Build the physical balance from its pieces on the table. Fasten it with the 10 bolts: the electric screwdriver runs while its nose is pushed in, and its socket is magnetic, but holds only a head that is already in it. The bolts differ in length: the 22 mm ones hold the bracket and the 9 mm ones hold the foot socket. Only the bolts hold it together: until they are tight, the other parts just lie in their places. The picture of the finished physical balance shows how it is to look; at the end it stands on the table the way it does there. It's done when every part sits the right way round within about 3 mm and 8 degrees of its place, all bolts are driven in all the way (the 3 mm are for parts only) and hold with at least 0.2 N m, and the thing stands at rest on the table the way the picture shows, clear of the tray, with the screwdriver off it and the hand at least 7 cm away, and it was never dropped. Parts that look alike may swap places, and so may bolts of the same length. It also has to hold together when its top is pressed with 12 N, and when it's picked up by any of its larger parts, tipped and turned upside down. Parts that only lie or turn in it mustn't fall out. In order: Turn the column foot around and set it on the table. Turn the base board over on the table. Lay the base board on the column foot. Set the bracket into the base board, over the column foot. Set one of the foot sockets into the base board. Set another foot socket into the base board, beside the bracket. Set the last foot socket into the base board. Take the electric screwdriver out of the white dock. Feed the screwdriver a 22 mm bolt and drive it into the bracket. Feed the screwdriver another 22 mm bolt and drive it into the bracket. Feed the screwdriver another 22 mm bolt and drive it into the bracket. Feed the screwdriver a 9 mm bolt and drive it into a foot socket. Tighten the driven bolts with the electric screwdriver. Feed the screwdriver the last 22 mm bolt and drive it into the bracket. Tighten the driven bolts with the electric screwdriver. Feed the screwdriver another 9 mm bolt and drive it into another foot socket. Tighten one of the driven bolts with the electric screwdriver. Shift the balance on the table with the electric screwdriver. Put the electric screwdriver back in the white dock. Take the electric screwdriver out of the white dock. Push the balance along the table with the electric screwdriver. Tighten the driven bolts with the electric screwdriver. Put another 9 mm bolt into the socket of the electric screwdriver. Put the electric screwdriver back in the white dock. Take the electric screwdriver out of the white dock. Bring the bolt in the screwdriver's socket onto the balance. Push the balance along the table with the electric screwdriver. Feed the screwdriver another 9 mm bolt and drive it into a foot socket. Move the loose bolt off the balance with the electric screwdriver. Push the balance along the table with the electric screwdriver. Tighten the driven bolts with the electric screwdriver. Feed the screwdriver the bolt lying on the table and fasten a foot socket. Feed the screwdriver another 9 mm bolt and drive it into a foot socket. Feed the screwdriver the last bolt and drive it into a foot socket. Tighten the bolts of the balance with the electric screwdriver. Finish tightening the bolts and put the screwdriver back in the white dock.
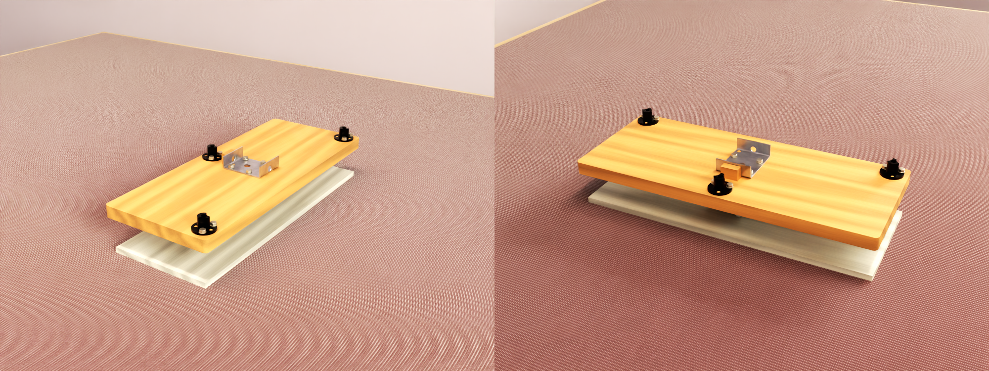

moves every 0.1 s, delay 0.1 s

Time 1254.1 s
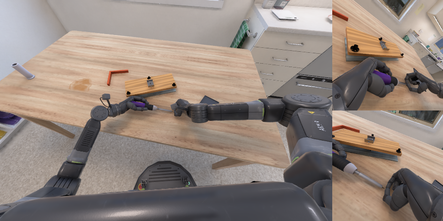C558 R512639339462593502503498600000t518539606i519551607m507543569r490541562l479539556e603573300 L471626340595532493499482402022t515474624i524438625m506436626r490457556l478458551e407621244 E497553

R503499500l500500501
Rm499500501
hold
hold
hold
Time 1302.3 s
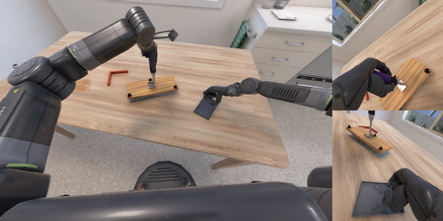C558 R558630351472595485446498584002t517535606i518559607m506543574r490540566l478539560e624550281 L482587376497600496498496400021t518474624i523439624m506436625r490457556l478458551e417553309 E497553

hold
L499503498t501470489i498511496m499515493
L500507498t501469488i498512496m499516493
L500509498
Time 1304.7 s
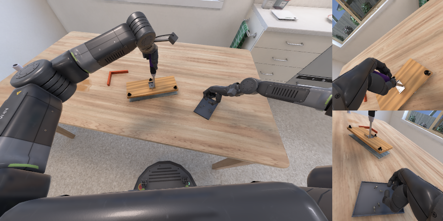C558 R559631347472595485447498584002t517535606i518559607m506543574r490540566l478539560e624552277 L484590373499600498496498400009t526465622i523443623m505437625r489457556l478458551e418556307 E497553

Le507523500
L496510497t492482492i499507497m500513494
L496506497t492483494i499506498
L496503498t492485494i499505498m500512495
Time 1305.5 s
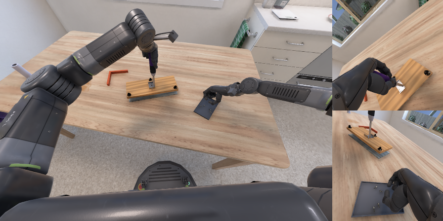C558 R558630351472595485446498584002t517535606i518559607m506543574r490540566l478539560e624550281 L482588376499600497497497400008t527463621i523443623m506436625r489457556l478458551e418559309 E497553

L497502498t491485495
hold
hold
Li498507497
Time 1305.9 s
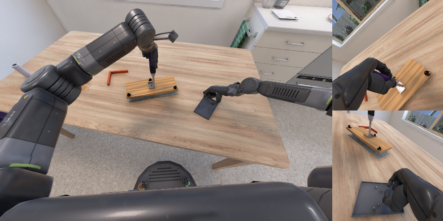C558 R558630351472595485446498584002t517535606i518559607m506543574r490540566l478539560e624550281 L482588376499600498497498400007t527463622i524444624m506437626r489457556l478458551e418559309 E497553

hold
hold
hold
hold
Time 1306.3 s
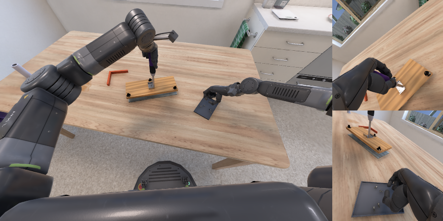C558 R558630351472595485446498584002t517535606i518559607m506543574r490540566l478539560e624550281 L482588376498600497497497400006t527462621i523444624m506437626r489457556l478458551e418559309 E497553

hold
hold
Lm499515493
hold
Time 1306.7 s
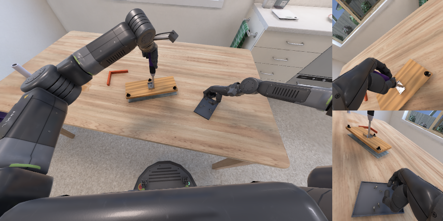C558 R558630351472595485446498584002t517535606i518559607m506543574r490540566l478539560e624550281 L482588376498600497497497400006t527462621i523444624m506438626r489457556l478458551e418559309 E497553

hold
Lt491487495
hold
hold
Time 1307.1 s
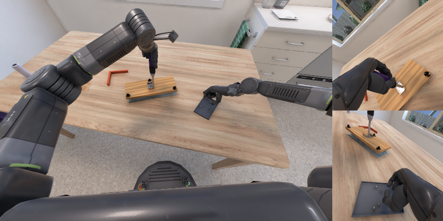C558 R558630351472595485446498584002t517535606i518559607m506543574r490540566l478539560e624550281 L482588376498600497497497400005t527462621i523445623m505438625r489457556l478458551e418559309 E497553

hold
hold
hold
hold
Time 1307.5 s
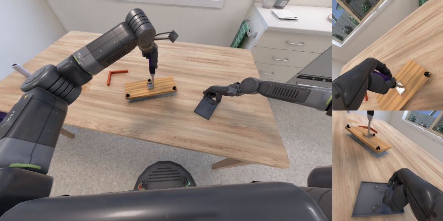C558 R558630351472595485446498584002t517535606i518559607m506543574r490540566l478539560e624550281 L482588376498600497497497400004t527461621i523445623m505438625r489457556l478458551e418559309 E497553

L498503498t493489496i499505498m500512495
L498502498t496496499i500502499m500505498
L497501498t500501500i500499500m500499500r500501500
L497499497497500502500i500499500m500499500r500500499
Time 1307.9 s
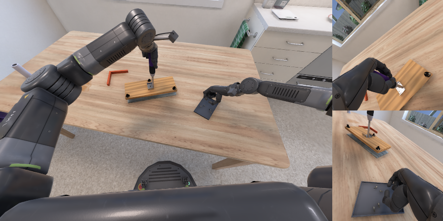C558 R558630351472595485446498584002t517535606i518559607m506543574r490540566l478539560e624550281 L482588376498600497497497400005t528462621i523445623m505438625r489457556l478458551e418559309 E497553

L496497496495500504500t499502500i500498500m500498500r500499500
Lt498503501i500498500m500498500r500499500
L498498498t497505501i500496500m500497499r501500500
L498499499t492512502i500490500m500494499r501500503l500500503
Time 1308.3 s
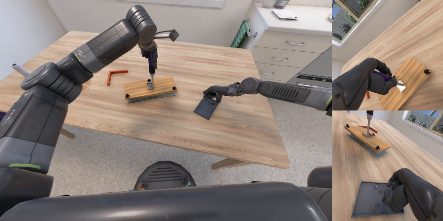C558 R558630351472595485446498584002t517535606i518559607m506543574r490540566l478539560e624550281 L481587375494600493498493400014t529465621i524440624m505433626r489457556l478458551e420557309 E497553

Lt487515503i500488501m501494499r501502507l501502505
L499501499t485514502m501497500r501504507l501503504
Lt486509501i500497501r501502509l501502504
Lt490505500r500502507l500501504
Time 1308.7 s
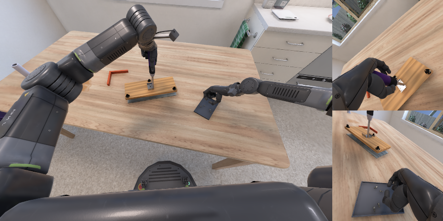C558 R558630351472595485446498584002t517535606i518559607m506543574r490540566l478539560e624550281 L481587375494600493498492400039t513482624i524428625m506428625r490460564l479461556e420557310 E497553

Lt494502500i500501500r500500507l500500503
Lt498499500
Lt501497500
Lt502496500r500499501
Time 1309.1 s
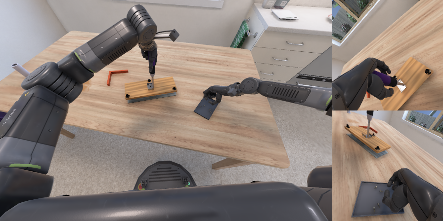C558 R558630351472595485446498584002t517535606i518559607m506543574r490540566l478539560e624550281 L481587375494600493498492400040t508484624i524429625m506429625r490460569l478461559e420557310 E497553

Lt503496500
Lt504496500r500499500
L499501499t504496500r500500501
Lt503496500r501500500
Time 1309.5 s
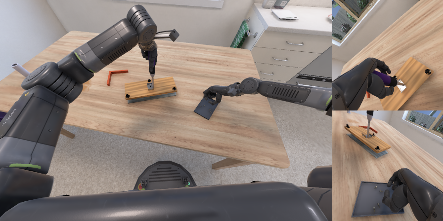C558 R558630351472595485446498584002t517535606i518559607m506543574r490540566l478539560e624550281 L481587375494600493498492400036t512480624i524429625m506429625r490460569l478461559e420557310 E497553

Lt502498500r500500497
L499501498t501495499i500502500m500502500
Lt501490498i500504499m500504499r500500497l501500498
Lt502483496i499508499m500508498r500500497
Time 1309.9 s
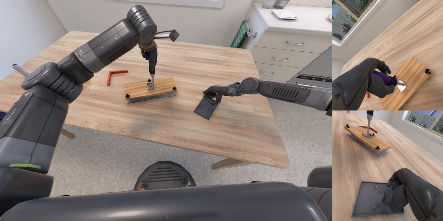C558 R558630351472595485446498584002t517535606i518559607m506543574r490540566l478539560e624550281 L481587375494600493498492400032t515477624i524430625m506430625r490460568l478461559e420557310 E497553

L498501498t502477493i499510497m500510496r500500497l501500497
L499500499500500500500t502478493r500500497
L499501499t501476493i499507498m500510497r500500497l500500498
Li499506499r500500497l500500498
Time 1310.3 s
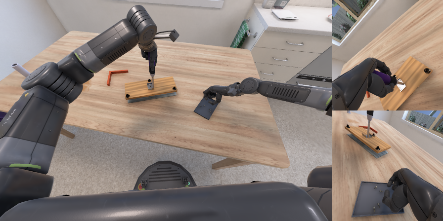C558 R558630351472595485446498584002t517535606i518559607m506543574r490540566l478539560e624550281 L481587375494599492498492400022t516473623i523437623m506434624r490460565l479461556e420557310 E497553

Lr500500497l500499498
L498500499r500500497l501499498
Lr500500497l500499498
Lm499510496l500499498
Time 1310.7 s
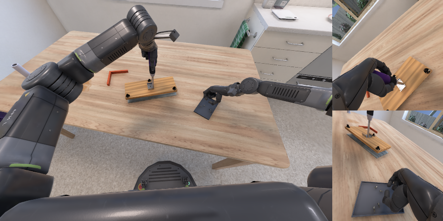C558 R558630351472595485446498584002t517535606i518559607m506543574r490540566l478539560e624550281 L481587374494599492497492400022t517472624i523437624m507434624r490460562l479460554e420557310 E497553

Lr500500497
Ll500499498e511525499
Lt499478492r500500497
L496501499501500498500
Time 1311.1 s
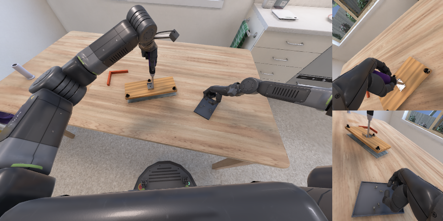C558 R558630351472595485446498584002t517535606i518559607m506543574r490540566l478539560e624550281 L481588374494599492497492400021t517472624i523438624m506434624r490460560l479459551e422563310 E497553

L492500498501500497500r500499497
L487501497502500494500t498479493
L484500496502500491500
L482501496503499490500r500499498
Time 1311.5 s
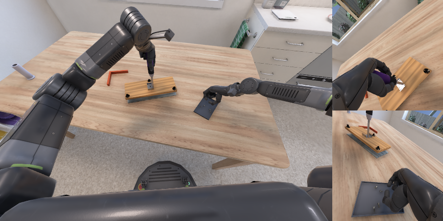C558 R559631347472595485447498585002t517535606i518559607m506543574r490540566l478539560e624551277 L480589371501600493496493400021t517472624i523438624m506434624r490459558l479458551e420566305 E497553

L483502496503499490500t497479493
L484503496503500490500r500499498
L483503496502500490500
L483504496502500490500r500499498
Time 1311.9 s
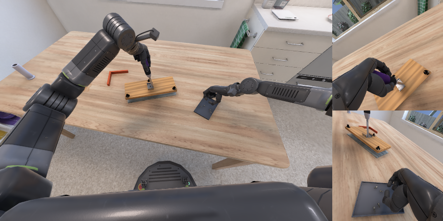C558 R558630351472595485446498584002t517535606i518559607m506543574r490540566l478539560e624550281 L473588373516599497497498400021t517472624i523438624m506434624r490458558l479458551e410571303 E497553

L483505496502500490500
L484505496502500490500t496479493
L485505496502500491500m500511496
L489503497502500494500
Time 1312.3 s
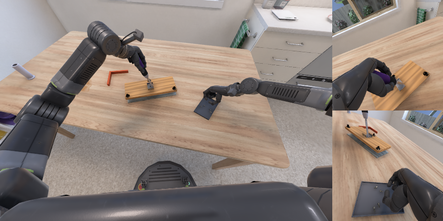C558 R558630351472595485446498584002t517535606i518559607m506543574r490540566l478539560e624550281 L468589372530595500497501400021t517472624i523438624m506433624r490458557l479458551e402576297 E497553

L493499498501500497500
L496493498r500499499
L497487499t495479493
L497482499
